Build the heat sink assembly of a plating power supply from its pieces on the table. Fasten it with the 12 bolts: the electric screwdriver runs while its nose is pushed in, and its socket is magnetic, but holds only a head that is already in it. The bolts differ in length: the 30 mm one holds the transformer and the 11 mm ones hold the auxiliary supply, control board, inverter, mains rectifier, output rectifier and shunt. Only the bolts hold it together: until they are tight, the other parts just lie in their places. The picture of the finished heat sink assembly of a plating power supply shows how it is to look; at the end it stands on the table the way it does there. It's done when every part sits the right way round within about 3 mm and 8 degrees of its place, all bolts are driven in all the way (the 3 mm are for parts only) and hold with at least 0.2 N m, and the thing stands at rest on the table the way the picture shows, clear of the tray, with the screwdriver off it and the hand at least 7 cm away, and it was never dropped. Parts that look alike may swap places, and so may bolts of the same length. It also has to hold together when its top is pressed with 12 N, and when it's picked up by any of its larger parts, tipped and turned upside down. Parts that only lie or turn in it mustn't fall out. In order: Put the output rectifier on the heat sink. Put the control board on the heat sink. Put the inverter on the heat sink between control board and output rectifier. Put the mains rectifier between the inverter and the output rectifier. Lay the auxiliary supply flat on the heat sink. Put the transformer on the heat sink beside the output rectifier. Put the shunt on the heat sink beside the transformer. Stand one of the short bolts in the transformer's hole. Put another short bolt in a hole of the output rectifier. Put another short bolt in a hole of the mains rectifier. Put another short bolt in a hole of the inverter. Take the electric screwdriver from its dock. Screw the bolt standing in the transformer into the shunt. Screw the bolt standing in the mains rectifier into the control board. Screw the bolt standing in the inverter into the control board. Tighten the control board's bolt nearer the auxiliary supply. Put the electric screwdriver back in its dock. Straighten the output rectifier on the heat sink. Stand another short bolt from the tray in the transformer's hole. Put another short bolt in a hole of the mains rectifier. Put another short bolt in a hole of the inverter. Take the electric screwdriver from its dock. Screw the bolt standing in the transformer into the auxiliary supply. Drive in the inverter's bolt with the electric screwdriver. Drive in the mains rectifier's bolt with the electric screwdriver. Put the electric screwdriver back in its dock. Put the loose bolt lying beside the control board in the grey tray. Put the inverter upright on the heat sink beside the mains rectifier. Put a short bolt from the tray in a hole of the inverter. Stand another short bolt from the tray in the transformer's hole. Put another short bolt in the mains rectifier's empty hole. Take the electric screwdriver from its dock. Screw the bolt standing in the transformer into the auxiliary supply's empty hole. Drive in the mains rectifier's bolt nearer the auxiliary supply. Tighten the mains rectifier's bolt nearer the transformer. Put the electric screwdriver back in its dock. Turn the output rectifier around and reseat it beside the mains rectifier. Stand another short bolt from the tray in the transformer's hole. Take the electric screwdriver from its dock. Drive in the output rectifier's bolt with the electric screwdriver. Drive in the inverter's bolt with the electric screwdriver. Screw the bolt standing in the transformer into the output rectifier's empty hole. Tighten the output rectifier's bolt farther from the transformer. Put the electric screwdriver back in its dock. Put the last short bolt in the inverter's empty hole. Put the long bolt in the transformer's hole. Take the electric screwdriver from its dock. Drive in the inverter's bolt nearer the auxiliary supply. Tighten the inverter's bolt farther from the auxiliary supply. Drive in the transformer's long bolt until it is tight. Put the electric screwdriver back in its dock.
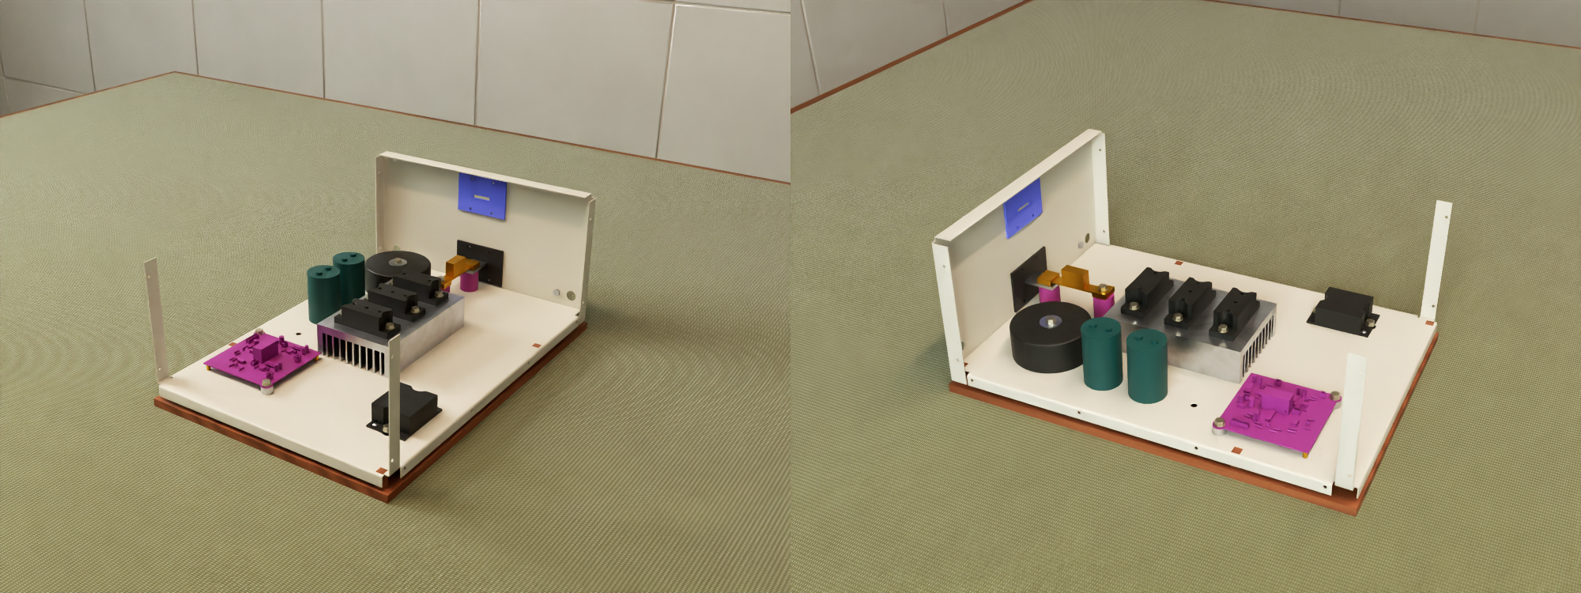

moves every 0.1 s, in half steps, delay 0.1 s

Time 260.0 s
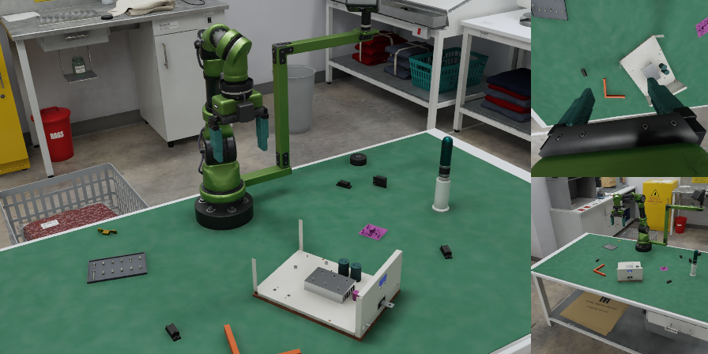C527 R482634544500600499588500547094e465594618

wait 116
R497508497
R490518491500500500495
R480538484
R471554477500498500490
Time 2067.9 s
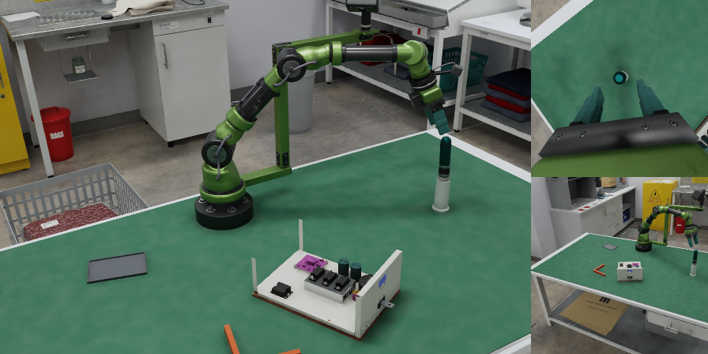C527 R613660631538592504511500401060e513612628

hold
hold
hold
hold
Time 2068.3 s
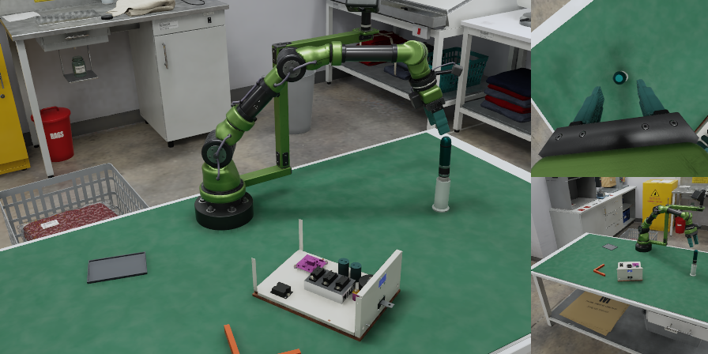C527 R613660631538592504511500401060e513612628

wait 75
R504508501
R506516500499502504500
R513532500500502508500
R519548499498500512491
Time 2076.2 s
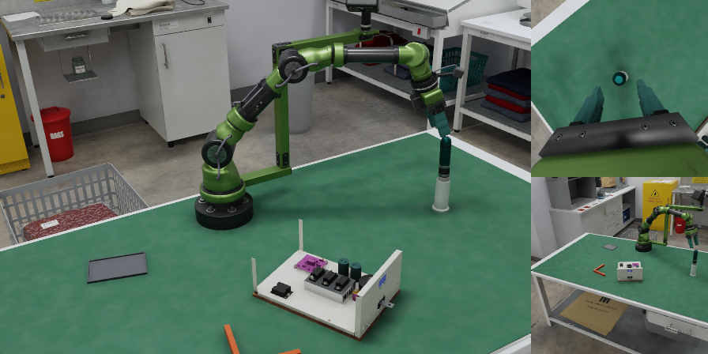C527 R614663631536593503511500401060e514613629

R523560499498500514500e550556492
R525562499498500514484
R521560498500500515500
R514556502498500514500
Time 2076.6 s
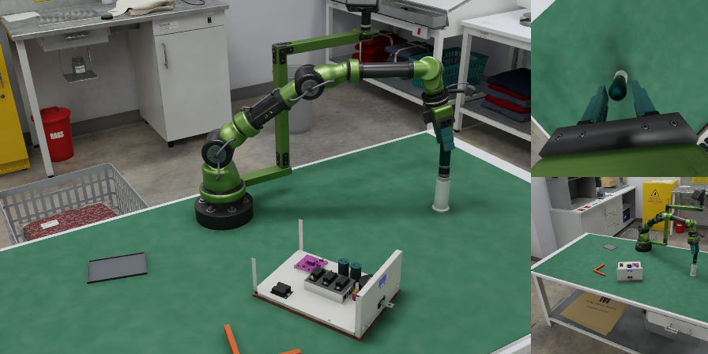C527 R619675631526596503511500401044e524624628

R510548501499500510500
R506540502500500508500
R504528501
R504518501499500502500
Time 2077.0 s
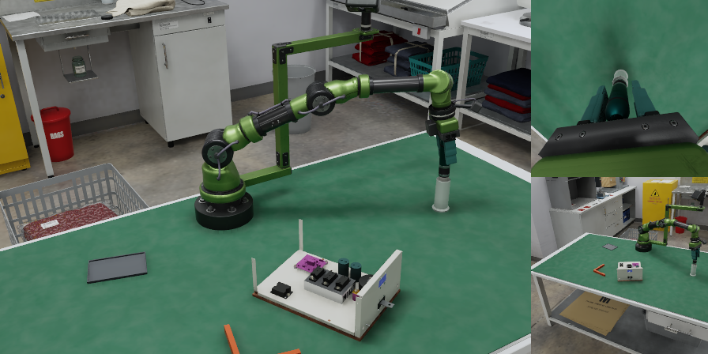C527 R620685631519598502511500401044e531636629

R502508501
hold
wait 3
R500500500500500500460
R500500500500500500460
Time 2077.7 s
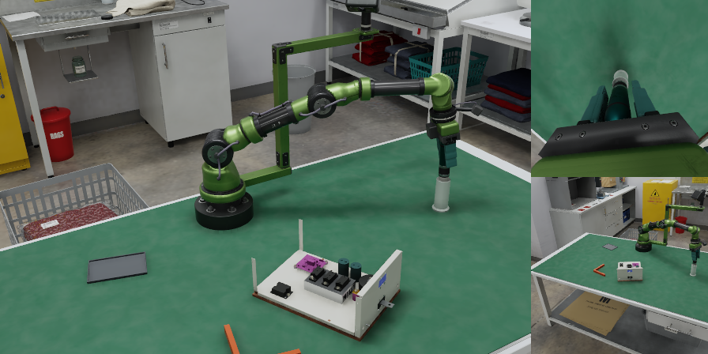C527 R621687631518598502511500401044e532637630

R500500500500500500460
R500500500500500500466
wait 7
R500498500
R500496500
R498486499501500498500
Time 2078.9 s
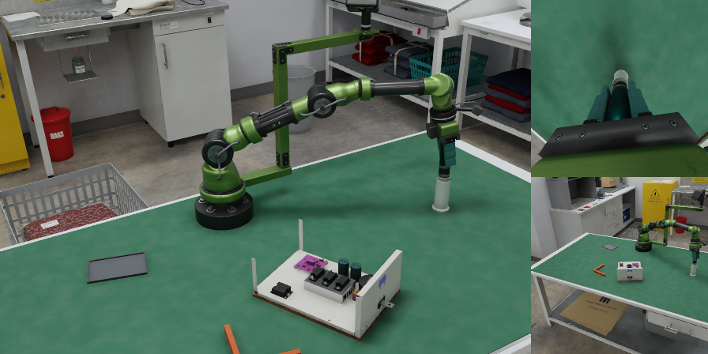C527 R621687632518598502511500401032e532637630

R498474499499500496500
R496460501500500494500
R491452502501500490500
R485440500502500486500
